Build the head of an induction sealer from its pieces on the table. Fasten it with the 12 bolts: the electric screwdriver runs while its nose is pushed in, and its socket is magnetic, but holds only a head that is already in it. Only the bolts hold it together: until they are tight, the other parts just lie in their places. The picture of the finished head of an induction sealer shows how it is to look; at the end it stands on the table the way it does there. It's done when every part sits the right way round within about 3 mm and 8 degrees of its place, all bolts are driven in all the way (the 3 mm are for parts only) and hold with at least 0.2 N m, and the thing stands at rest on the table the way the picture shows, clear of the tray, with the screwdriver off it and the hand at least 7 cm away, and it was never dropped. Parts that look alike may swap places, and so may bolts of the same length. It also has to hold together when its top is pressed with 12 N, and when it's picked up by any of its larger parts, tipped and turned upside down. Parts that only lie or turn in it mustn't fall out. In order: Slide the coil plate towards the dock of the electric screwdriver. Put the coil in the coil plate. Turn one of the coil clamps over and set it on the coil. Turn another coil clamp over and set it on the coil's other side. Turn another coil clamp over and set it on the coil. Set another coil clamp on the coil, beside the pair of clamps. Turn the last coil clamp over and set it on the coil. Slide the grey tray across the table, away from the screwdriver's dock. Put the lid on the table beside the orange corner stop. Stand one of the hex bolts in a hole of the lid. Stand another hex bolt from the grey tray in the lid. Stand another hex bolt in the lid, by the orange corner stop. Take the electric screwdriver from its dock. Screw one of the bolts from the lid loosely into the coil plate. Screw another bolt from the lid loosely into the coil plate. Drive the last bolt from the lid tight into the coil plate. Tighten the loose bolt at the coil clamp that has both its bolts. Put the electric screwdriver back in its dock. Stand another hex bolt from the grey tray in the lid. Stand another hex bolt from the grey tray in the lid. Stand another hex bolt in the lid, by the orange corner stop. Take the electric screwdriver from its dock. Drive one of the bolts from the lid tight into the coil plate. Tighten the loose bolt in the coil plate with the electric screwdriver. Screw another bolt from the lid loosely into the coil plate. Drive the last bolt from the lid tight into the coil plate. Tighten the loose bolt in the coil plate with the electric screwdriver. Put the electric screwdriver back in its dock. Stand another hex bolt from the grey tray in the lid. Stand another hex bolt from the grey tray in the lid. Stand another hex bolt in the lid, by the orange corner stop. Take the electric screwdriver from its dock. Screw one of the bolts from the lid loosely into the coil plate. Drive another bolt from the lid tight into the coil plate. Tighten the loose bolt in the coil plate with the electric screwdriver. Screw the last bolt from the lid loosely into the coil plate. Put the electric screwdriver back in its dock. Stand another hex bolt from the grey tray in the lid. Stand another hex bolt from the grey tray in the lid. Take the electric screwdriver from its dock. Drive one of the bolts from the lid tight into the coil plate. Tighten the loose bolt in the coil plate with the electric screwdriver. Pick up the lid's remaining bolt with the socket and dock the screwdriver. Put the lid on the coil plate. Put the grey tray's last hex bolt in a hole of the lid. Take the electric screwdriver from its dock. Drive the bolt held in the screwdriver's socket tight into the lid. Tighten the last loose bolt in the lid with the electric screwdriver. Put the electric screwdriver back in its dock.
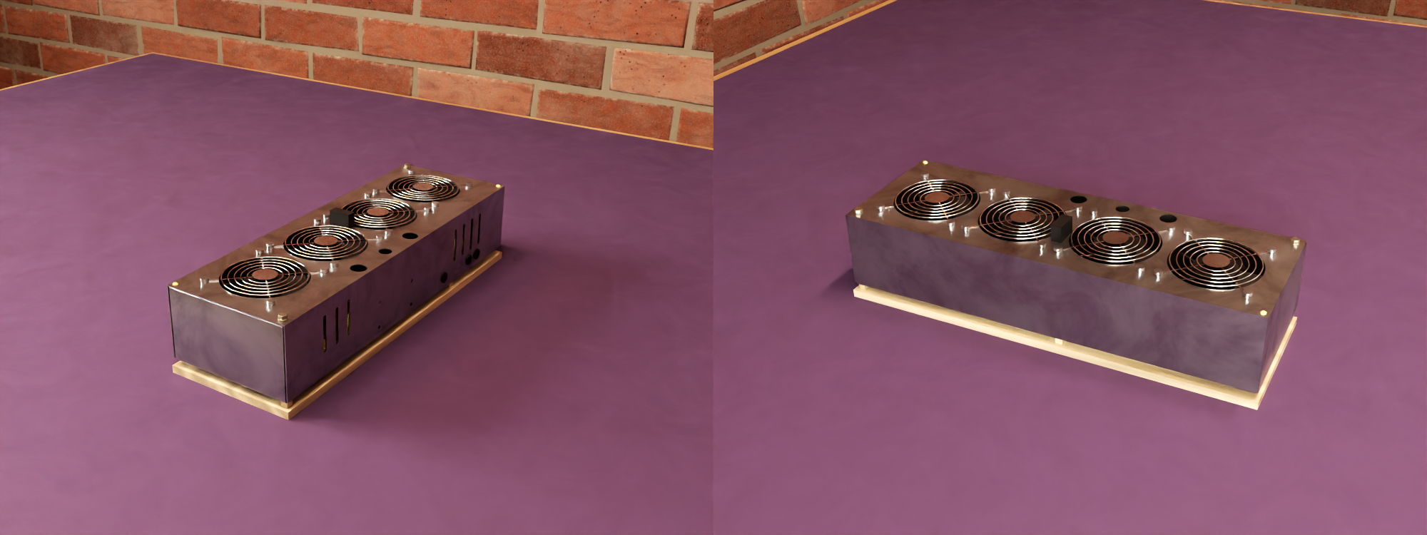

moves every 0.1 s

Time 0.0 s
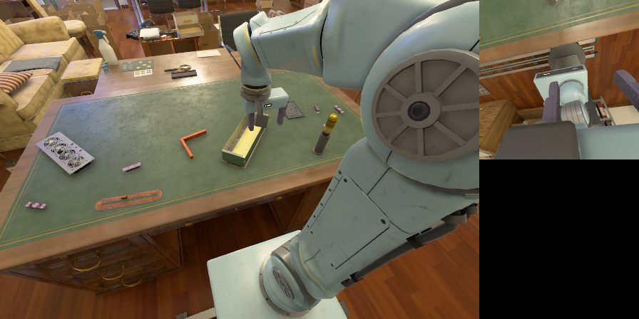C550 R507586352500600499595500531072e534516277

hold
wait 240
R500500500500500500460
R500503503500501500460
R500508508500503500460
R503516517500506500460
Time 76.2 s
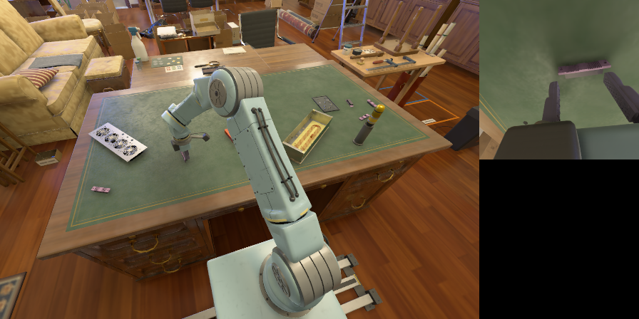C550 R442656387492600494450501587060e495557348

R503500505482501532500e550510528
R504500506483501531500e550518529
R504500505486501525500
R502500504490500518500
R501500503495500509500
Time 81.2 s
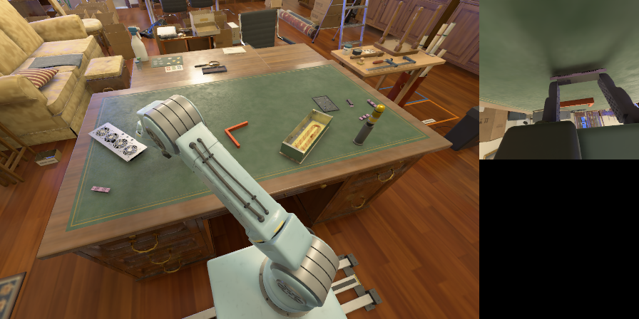C550 R440659389546586524452501588051e462567328

R499501498514499474500
R498501499513500476500
R498503500511500480500
R499503500508500485515
R500502500504500492507
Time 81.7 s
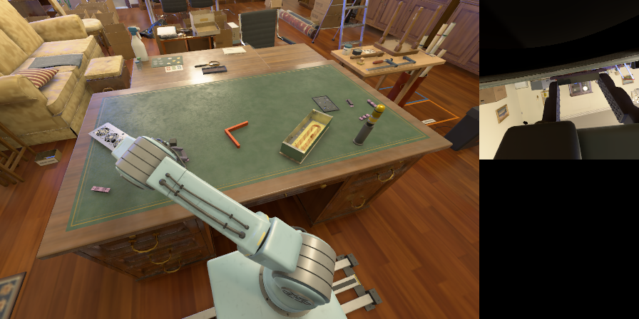C550 R439659388573555540452500588055e447584318

hold
R500500500
hold
hold
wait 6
R500499500
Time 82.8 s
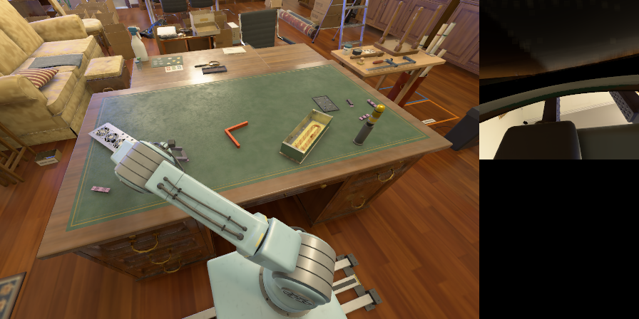C550 R439660388574553541452500588058e446586318

R500497499
R499494498499500502500
R499491498496500507500
R499490499493500513500
R501493500489500519500e523464512
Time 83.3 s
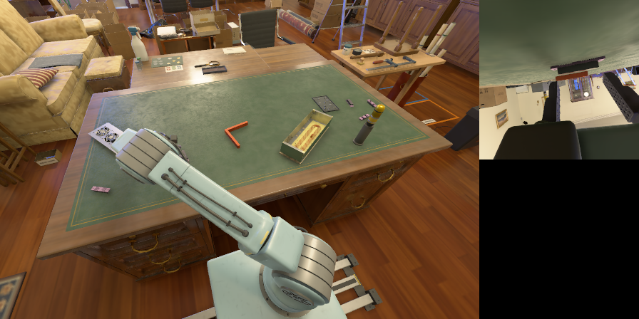C550 R439656388566566536452500587058e450578319

R502496500486500525500
R502497501484500529500
R502497500484500530500
R501496500484501529500
R500495500485501528500
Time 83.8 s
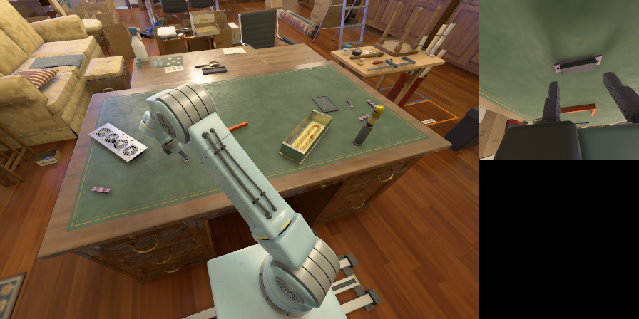C550 R440655388523597511452501587058e472559332

R500496502487500524500
R500497501491500517500
R500499501495500510500
hold
hold
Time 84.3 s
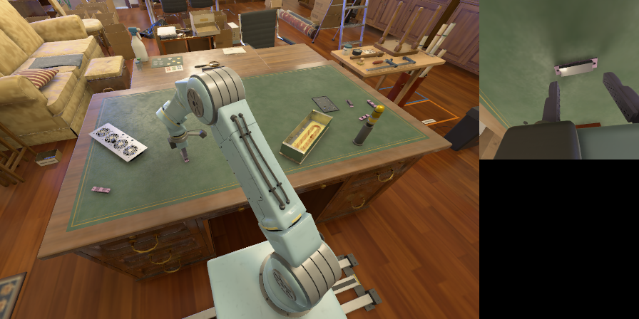C550 R440654388501600500451500587058e486555340

hold
R500500500
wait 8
R500502500
R500507500499500501500
R500512500499499501500
R500516501
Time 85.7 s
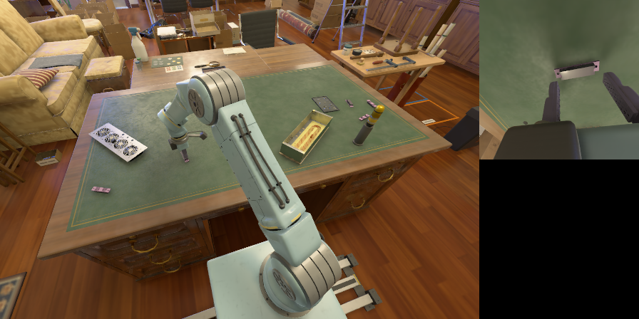C550 R439656388500600499451501587058e486557342

R500517500500499500500
R500512500
R500507500500500500495
R499503501
R499501502
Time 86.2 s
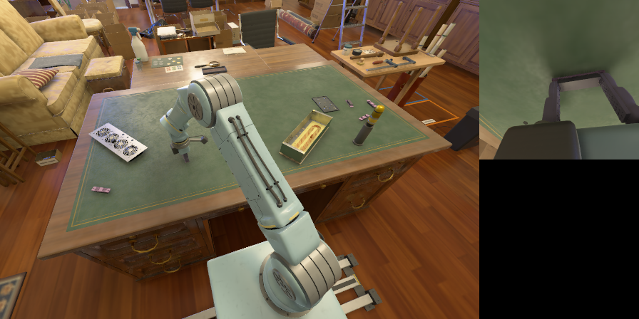C550 R439662388500600499450501587053e484560344

hold
hold
R500500501500500500460
R500500500500500500460
R500500500500500500490
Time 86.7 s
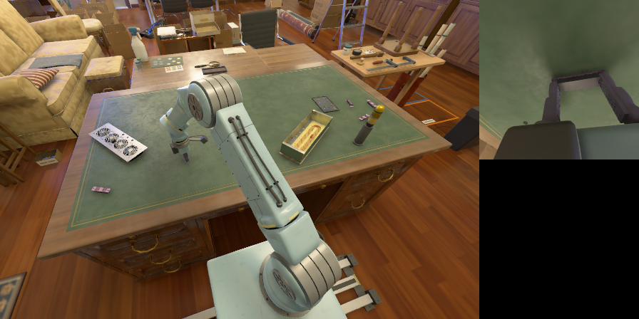C550 R439662388500600499450501587052e484560344

R500500500500500500490
R500500500500500500490
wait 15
R500499500
R499495500
R502491501
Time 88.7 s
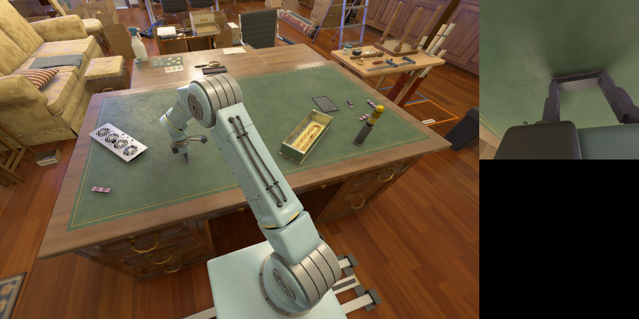C550 R439661388500600499450501587051e485560344

R510487501501499500500
R521486501500498500500
R533488503500497500500
R543492506500496500500
R550493507500496500500
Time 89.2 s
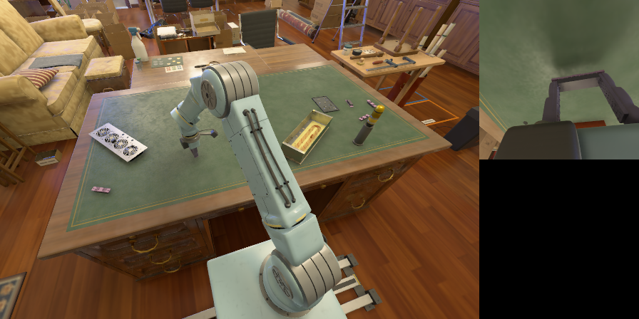C550 R453655390500600499446501584051e494552343

R552493507500496500500
R553493505499496500500
R553492504499496500500
R554489505500495500500e531486494
R553488505500495499500
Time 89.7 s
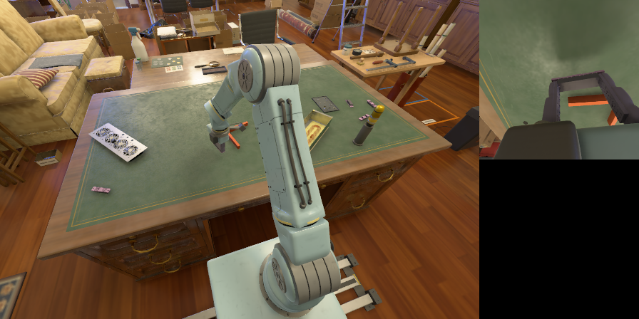C550 R482650393500600499439501579051e513544342

R553488504500496499500
R553488504500496500500
R554487506500496500500
R554487507500496500500
R553488508500496500500
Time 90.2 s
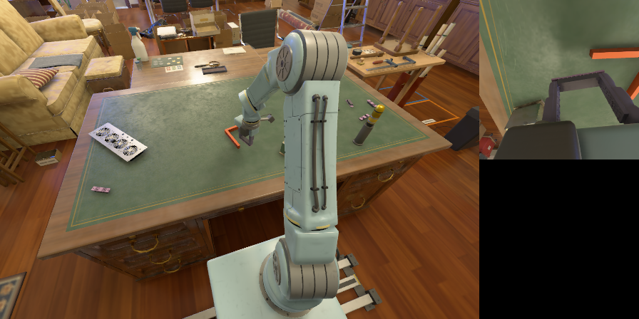C550 R511643396500600499433501574051e530538339

R552489507500495500500
R552489506500495500500
R552490505500496499500
R552495506500496499500
R553500506500496500500
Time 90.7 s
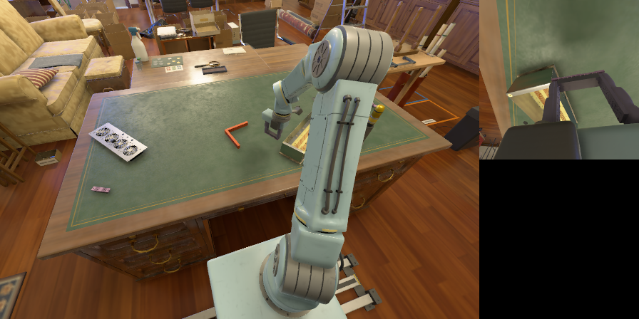C550 R539638400500600499427501568051e546537336

R553503505500496500500
R552505505500496500500
R553507506500496500500
R548507506500496500500
R536506504500497499500
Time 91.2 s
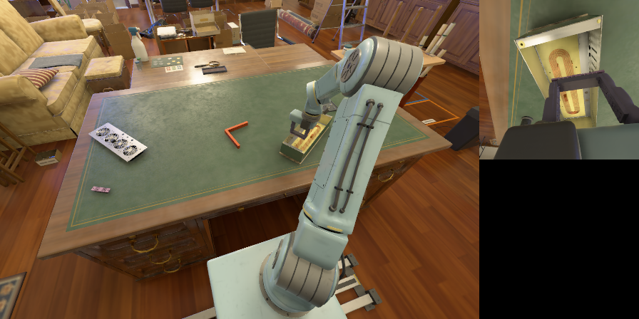C550 R567641403499600499422500562051e561542338

R522503503
R510501501
hold
hold
hold
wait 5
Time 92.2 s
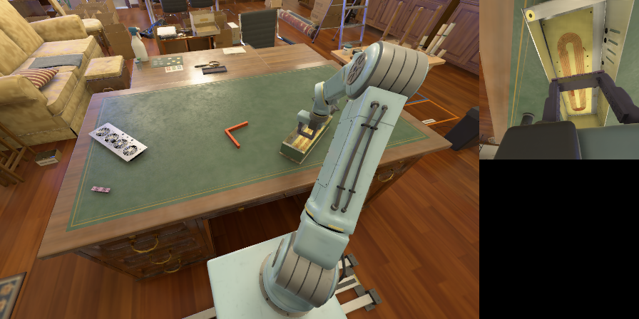C550 R573642404500600499421501562051e563543338

hold
R500501500
R500505501
R500511501
R500520501499501501500
R500526501
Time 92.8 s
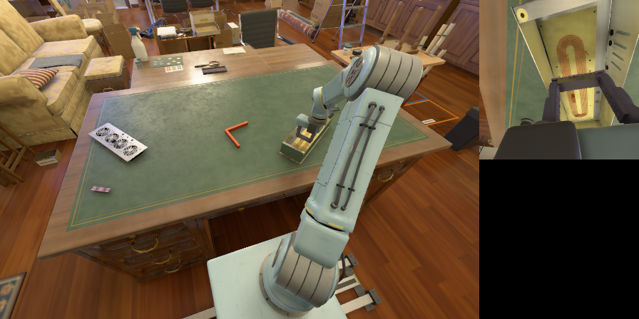C550 R573648404499600498422501562051e564546341

R500526501
R500522501
R500514500
R499508499
R499503499
